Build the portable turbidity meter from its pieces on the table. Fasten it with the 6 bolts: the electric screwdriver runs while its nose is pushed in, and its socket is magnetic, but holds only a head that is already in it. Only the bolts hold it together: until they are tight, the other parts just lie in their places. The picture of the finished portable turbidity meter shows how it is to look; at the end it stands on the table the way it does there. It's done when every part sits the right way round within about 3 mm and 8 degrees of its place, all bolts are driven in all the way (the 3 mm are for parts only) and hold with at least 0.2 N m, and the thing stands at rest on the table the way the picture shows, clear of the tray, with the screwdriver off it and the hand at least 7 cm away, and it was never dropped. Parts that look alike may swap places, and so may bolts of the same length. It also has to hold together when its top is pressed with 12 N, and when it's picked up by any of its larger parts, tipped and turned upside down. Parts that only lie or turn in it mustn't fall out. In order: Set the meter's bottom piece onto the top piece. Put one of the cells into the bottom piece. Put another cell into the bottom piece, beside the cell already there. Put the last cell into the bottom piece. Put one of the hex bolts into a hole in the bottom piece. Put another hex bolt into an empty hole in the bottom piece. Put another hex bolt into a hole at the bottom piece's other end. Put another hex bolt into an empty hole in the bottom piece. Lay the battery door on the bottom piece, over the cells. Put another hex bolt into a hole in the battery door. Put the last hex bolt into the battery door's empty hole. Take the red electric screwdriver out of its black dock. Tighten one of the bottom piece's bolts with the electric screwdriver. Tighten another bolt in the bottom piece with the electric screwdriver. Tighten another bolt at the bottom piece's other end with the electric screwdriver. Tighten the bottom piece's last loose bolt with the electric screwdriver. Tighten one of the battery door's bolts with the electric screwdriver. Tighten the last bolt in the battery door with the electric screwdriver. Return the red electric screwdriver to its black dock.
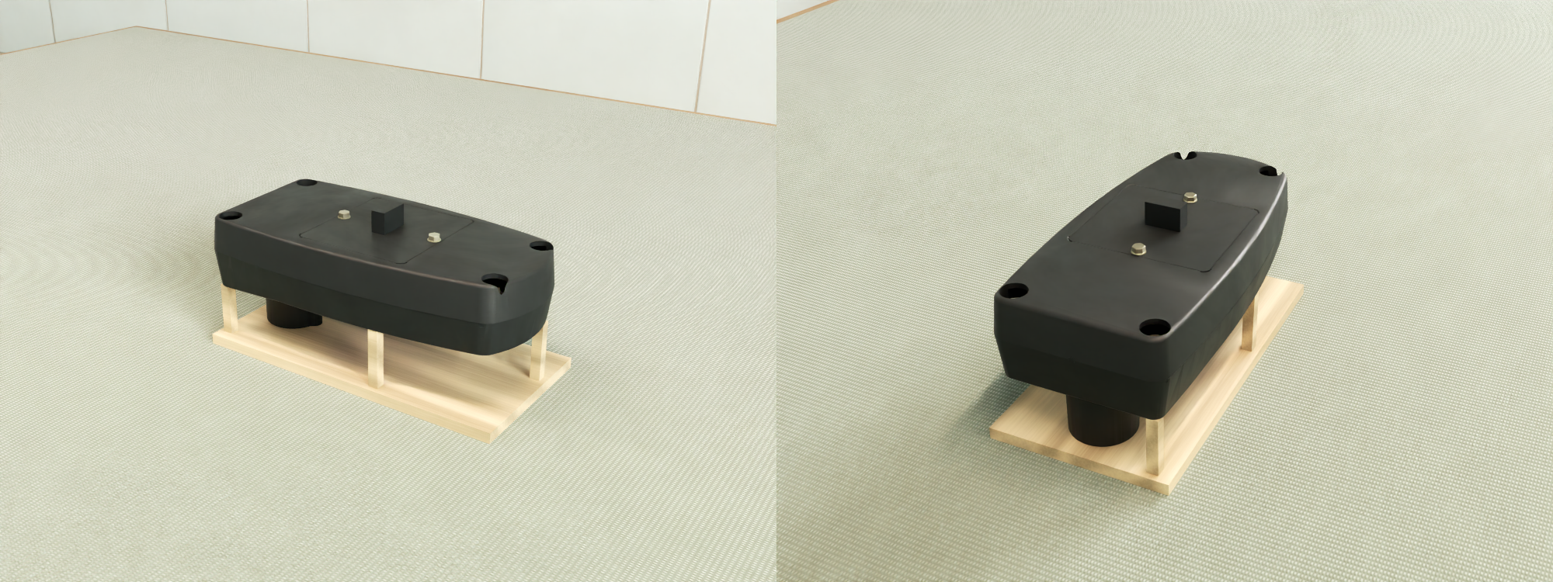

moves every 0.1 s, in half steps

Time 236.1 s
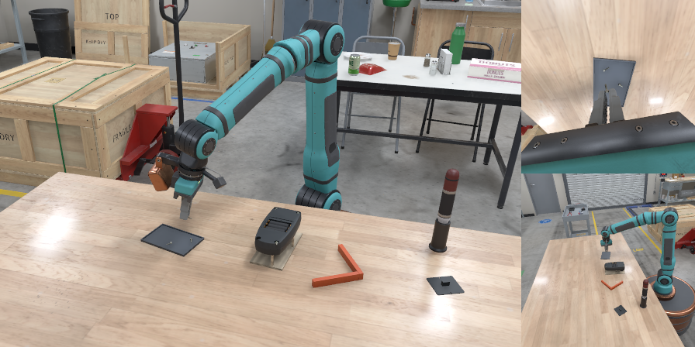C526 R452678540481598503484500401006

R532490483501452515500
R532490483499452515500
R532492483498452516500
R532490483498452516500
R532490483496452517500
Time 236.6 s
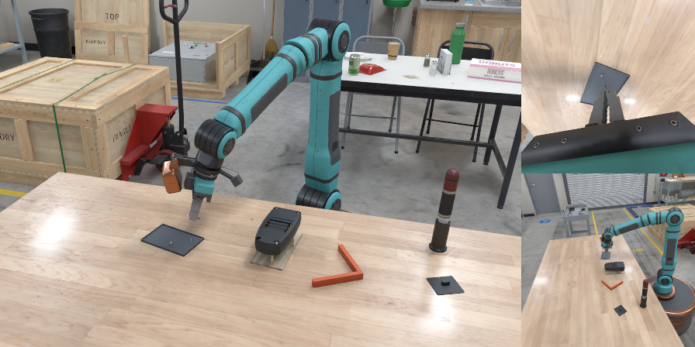C526 R458677537471595495517500401006

R531492482495452515500
R533492481493452515500
R533492481493452515500
R533492481491452516500
R533490481489452517500
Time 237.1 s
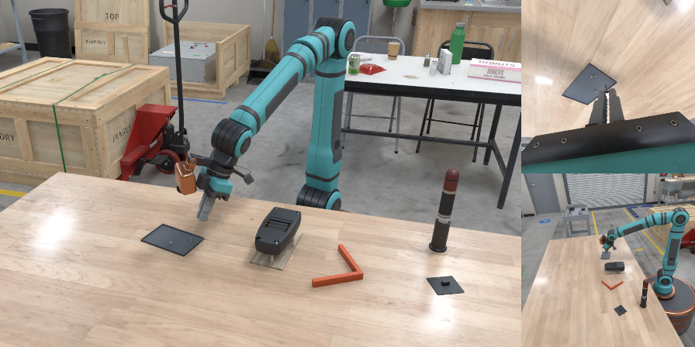C526 R464676533465592481548500412006

R533492481489452515500
R533490481487452516500
R533492481486454514500
R533492481484454515500
R534494483483454513500
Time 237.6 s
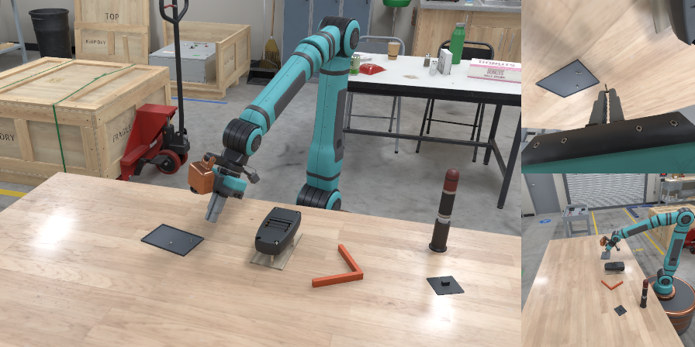C526 R470675529465586462573500432006

R534494483483454513500
R534494483483456511500
R531494482483460511500
R530494484482462509500
R528494485484464508500
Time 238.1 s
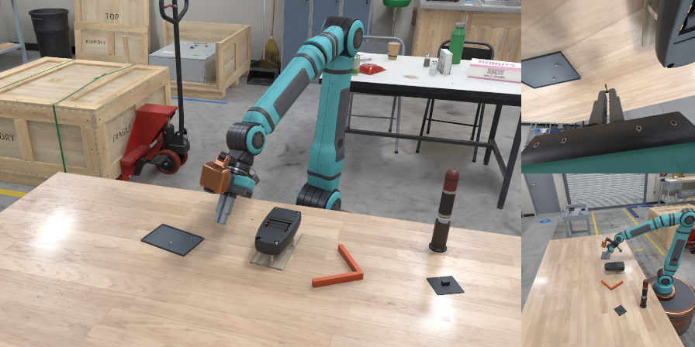C526 R477674526472578444590500456006

R527492487483466506500
R527494487483466506500
R527494487482466505500
R527494487481466505500
R529492487480466503500
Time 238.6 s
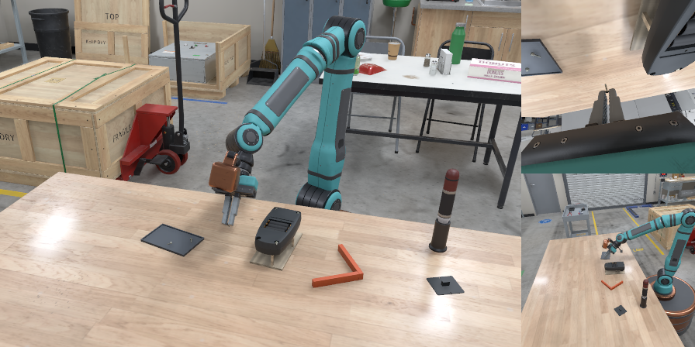C526 R482673523484570430597500477006

R533492485478464504500
R535492485475460503500
R535492485475458501500
R535490485472458500500
R537490486471456498500
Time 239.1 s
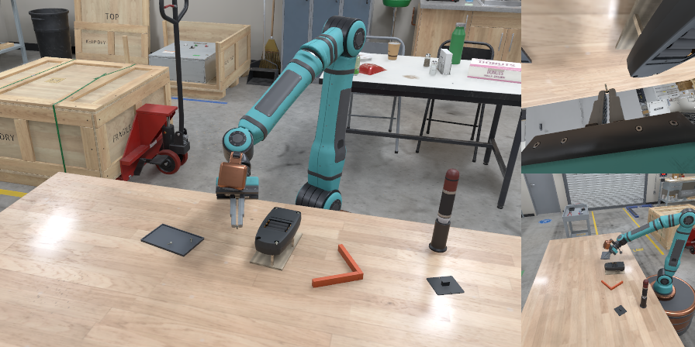C526 R488673520503558419600499503006

R538492488471458496500
R538492488471458496500
R537492490470458494500
R537494490469458492500
R535494491470458488500
